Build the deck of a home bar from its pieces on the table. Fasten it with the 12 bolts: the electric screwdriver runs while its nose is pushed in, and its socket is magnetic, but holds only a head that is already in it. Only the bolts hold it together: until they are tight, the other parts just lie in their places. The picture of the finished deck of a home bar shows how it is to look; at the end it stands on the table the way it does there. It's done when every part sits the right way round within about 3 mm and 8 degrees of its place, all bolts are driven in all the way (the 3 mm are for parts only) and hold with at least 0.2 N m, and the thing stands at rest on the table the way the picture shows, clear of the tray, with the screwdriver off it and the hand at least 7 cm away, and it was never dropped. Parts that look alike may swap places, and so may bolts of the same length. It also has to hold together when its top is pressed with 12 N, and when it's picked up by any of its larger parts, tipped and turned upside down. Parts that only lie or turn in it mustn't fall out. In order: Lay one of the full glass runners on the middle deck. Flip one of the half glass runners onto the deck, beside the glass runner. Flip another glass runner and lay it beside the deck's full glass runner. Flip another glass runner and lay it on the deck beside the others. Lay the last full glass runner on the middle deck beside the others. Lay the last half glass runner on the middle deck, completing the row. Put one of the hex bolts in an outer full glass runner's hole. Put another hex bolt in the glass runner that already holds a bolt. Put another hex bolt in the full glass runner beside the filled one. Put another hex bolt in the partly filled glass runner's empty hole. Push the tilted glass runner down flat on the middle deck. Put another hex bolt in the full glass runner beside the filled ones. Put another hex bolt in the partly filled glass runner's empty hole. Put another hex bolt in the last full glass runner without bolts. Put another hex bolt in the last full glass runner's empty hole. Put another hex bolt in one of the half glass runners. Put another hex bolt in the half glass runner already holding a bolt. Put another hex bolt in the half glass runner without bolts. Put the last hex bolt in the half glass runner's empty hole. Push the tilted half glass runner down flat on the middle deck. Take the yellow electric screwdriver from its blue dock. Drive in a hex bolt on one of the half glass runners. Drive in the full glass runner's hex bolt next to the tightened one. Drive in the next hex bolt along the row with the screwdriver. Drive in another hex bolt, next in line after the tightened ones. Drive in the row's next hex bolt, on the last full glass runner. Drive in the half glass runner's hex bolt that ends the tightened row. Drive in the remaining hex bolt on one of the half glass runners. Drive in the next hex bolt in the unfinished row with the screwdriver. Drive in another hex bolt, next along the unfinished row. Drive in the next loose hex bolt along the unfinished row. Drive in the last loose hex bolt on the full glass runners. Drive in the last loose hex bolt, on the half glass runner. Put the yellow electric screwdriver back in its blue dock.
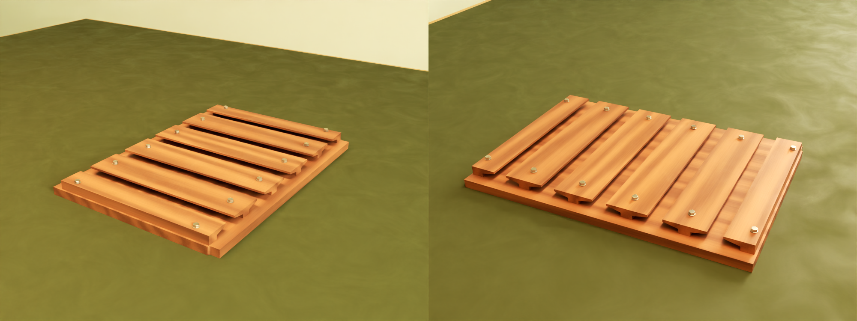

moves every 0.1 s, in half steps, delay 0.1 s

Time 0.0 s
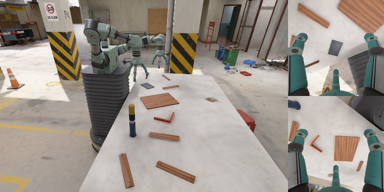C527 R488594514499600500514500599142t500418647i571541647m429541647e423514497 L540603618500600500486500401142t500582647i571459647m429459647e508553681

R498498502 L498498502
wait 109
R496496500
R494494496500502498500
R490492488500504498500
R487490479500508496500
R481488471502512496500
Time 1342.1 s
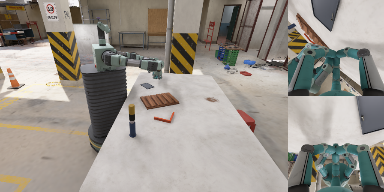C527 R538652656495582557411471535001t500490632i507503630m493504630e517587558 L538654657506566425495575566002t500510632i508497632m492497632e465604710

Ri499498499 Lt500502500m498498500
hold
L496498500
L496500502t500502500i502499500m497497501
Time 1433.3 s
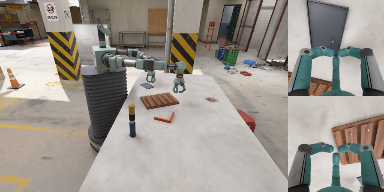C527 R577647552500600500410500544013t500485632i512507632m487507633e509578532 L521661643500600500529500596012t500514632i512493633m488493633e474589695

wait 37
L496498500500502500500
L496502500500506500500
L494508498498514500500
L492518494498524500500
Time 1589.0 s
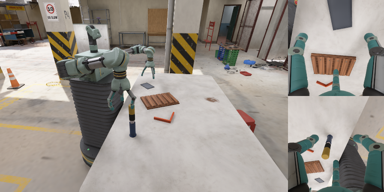C527 R469597412499600501408499540096t500444647i548528647m451528647e406554431 L518630613500600500561500579142t500582647i571459647m429459647e484577681

B507462422
B507464426
B507466433
B506471442
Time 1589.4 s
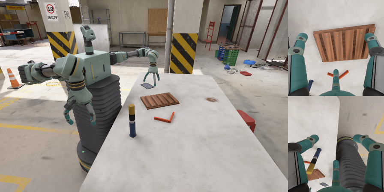C527 R431596384500600501419499558096t500444647i548528647m451528647e373554415 L521630571500600500576500565142t500582647i571459647m429459647e503577644

B505477454
B503485468
B502492484
hold
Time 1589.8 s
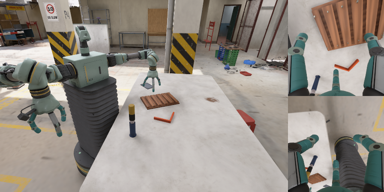C527 R408597372500600501426499568096t500444647i548528647m451528647e351554409 L519630546500600500583500555142t500582647i571459647m429459647e511577618

hold
hold
hold
hold
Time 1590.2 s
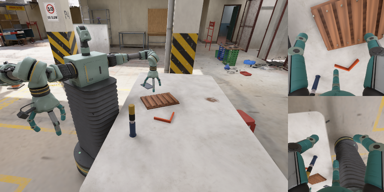C527 R408596373500600501426499568096t500444647i548528647m451528647e350554409 L520630547500600500583501555142t500582647i571459647m429459647e511577616

hold
hold
hold
hold
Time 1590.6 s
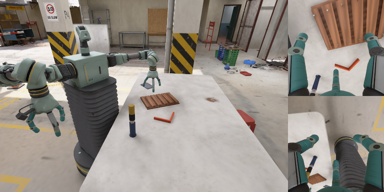C527 R408596372500600501426499568096t500444647i548528647m451528647e350554409 L519630546500600500583500555142t500582647i571459647m429459647e511577616

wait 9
Lt500499500i499501500m501501500
R500504510 L498496492500504500500
R499510518 L499494480500508500500t500497500i498501500m502501500
R503526538 L500490458500518500500t500497501i497502501m503502501
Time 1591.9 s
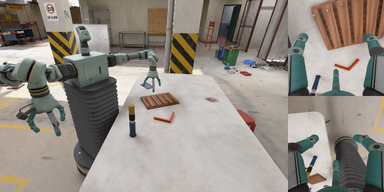C527 R408596372500600501426499568096t500444647i548528647m451528647e350554409 L520630546500600500584500555142t500581647i570460647m430460647e511577616

R504542556 L500486436500526500500t500494502i492504503m508504503
R509560580 L503480408500538500500t500491503i488507504m512507504
R510574596 L504476386500546500500t500493502i491505503m509505503
R512582609 L501472372500552500500t500495501i493504502m507504502
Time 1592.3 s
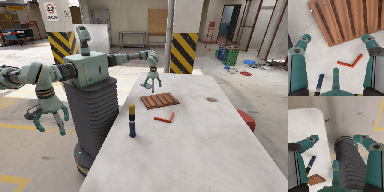C527 R409602379500600501426499568096t500444647i548528647m451528647e346558408 L520629538499600500589501545131t500575649i563463650m437464649e514575608

R512588613 L497472368500556500500i498501500m502501500
R512588615 L491472366498558500500t500498500i497502500m503502500
R514586613 L487470367498562498500t500498499i499501499m502501499
R512580607 L481468369498564498500t500496499i496502499m504502499
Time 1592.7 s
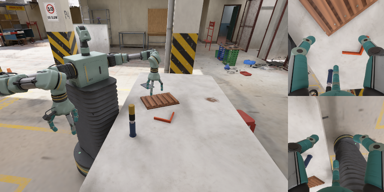C527 R411615395499600500426499568096t500444647i548528647m451528647e342566407 L520625518499600500598501518118t500569650i557467651m443467651e518571588

R512572595 L473466371498566498500
R509556574 L467466373498566500500t500495499i495503499m505503499
R506540556 L463468372498566500500t500496499i497502498m503502499
R503524536 L457470374498568500500t500494499i495503498m505503499
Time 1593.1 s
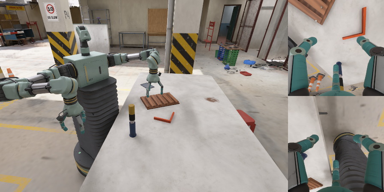C527 R413627410499600500426499568096t500444647i548528647m451528647e343571406 L517620498500600500599500484107t500565649i552470650m448470650e517566569

L453470376498568500500t500493499i494504498m506504498
L445468378500570500500t500492499i493504498m508505498
L440468382500570498500t500491499i492505498m509505498
L432464385498570498500t500500499i504498499m496498499
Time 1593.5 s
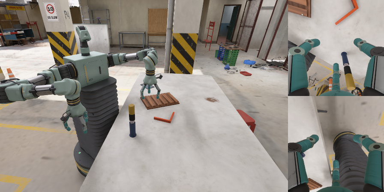C527 R413630414500600500426499568096t500444647i548528647m451528647e343573406 L511616479499600500587501451090t500556647i545474648m455474648e511561549

L426464391498570498500
L418464397498570500500t500504500i506496500m493496500
L412462401498572500500
L413464413498566500500
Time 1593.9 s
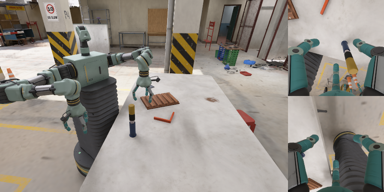C527 R413631414500600501426499568096t500444647i548528647m451528647e343573406 L500611461500600500563500422094t500556646i548473647m453473647e500557532

L419468425498560500500
L434474443498548500500
L450482458500536500500
L469488477500522500500
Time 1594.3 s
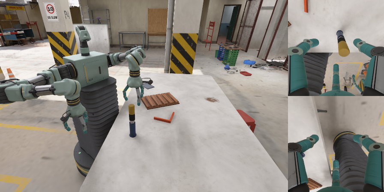C527 R413631414500600501426499568096t500444647i548528647m451528647e344573406 L488606448500600500534500406096t500556647i548472647m452472647e489553519

L482492489
hold
hold
hold
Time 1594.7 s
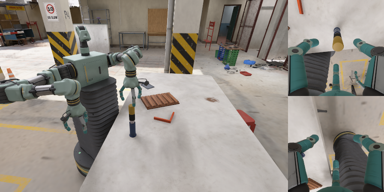C527 R413630414500600501426499568096t500444647i548528647m451528647e344573406 L484605444500600500525500403096t500556647i548472647m452472647e484553515

hold
hold
hold
L500498504
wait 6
L498500504
L498504502
L496512498
L494526496
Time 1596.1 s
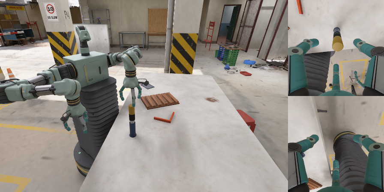C527 R413630414500600501426499568096t500444647i548528647m451528647e344573406 L484605444500600500525500403096t500556647i548472647m452472647e484553515

L496542496500500502500t500499500
L498558500
L498568504i499501500m501500500
L498574506t500499500
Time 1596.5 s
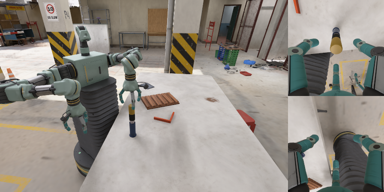C527 R413630414500600501426499568096t500444647i548528647m451528647e344573406 L483611443499600500525501403095t500556647i548472647m452472647e485556514

L496576506t500498500i496502500m504502500
L498576504t500490500i487508499m513508499
L498570504t500480498i475514496m525514496
L498562504t500467492i462522486m538522486
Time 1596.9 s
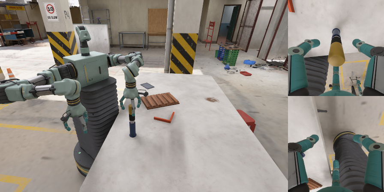C527 R413630414500600501426499568096t500444647i548528647m451528647e344573406 L483622443499600500525501403086t500552647i543475647m456475647e487563514

L498550504t500501500i504498501m496498501
L500540504i516491504
L500534504t500515504i521487506m480488506
L500522504t500504501i508495501m492495501
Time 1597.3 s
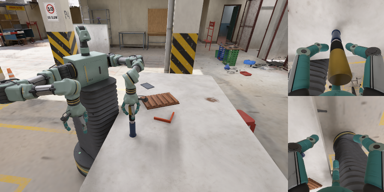C527 R413630414500600501426499568096t500444647i548528647m451528647e344573406 L483631443499600500525501403059t500540646i531483645m469482646e489569514

L500512504i501499500m499499500
Lt500499500
hold
hold
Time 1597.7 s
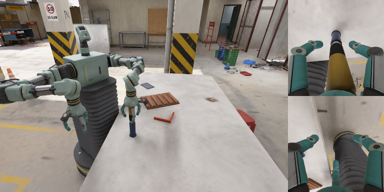C527 R413631414500600501426499568096t500444647i548528647m451528647e344573406 L483634443499600500525501403073t500544647i539478647m461478647e489571514

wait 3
Lt500495500i496502500m505503500
L498500504
L498504504t500495500i496502500
L498508504t500499500i498501500
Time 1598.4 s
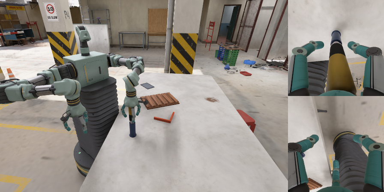C527 R413630414500600501426499568096t500444647i548528647m451528647e344573406 L483635443499600500525501403066t500541647i536479647m465480647e489571514

L500510504t500490498i488507497m512507497
L500510504t500478493i474515490m526515489
L500510504t500469487i463521480m537521479
L498510504t500507502i507496503m492495503
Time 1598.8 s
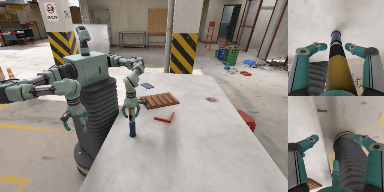C527 R413630414500600501426499568096t500444647i548528647m451528647e344573406 L483636443499600500525501403033t500527644i520488642m480488642e489572514

L498512504t500512504i514492505m486492505
L498516504t500513504i516491505m484491505
L500518504t500506501i508495502m492496502
L500516504500500500500t500500499i501500500m499500500
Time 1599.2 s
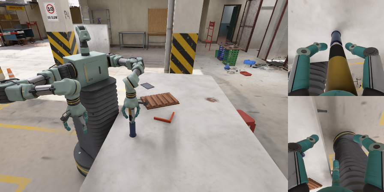C527 R413630414500600501426499568096t500444647i548528647m451528647e344573406 L483637443499600500525500403056t500537647i531482647m469482647e489572514

L500516504t500498499m502501499
Lt500498500i498501500
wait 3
Lt500497500i497502499m502501500
Lt500495500i495503500m504502501
Lt500495500m504502500
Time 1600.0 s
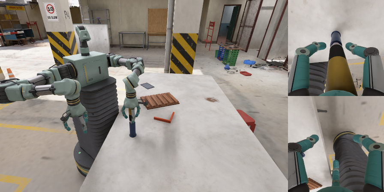C527 R413630414500600501426499568096t500444647i548528647m451528647e344573406 L483637443499600499526500403056t500535647i531482647m469482646e489572514

Lt500495500i496503500m504503500
Lt500495500i495503500m505503500
Lt500495500i495503500
Lt500495500i495503500m504502500
